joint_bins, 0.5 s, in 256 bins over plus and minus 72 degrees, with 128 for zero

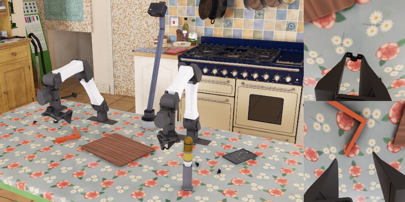R joints 1 30 68 87 90 0, 398 -294 880, -9 -1 -100, -2 100 -1, 75. L joints 0 3 115 59 90 47, 319 269 819, 4 0 -100, -74 68 -3, 32. Camera 1764 1012 1600, -83 -47 -32, -49 87 -1

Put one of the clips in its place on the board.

128 128 128 128 128 128 255 163 127 128 129 130 193 101
